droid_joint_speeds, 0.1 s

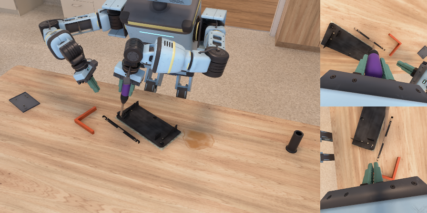R joints 108 58 -76 115 -76 80 -40, 448 -198 174, -8 40 -92, 99 11 -4, 4. L joints 123 15 -80 87 -80 88 -107, 504 -23 245, -4 -24 -97, 0 -97 24, 34. Torso joints 386. Base. Camera 1341 382 942, -73 -22 -65, -30 95 1

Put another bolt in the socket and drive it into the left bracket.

[0.02, 0.40, 0.12, -0.15, 0.12, 0.29, -0.37, 0.94, -0.04, 0.06, 0.03, 0.09, -0.03, -0.08, 0.02, 0.77, 0.000, 0.000, 0.000, 0.00]
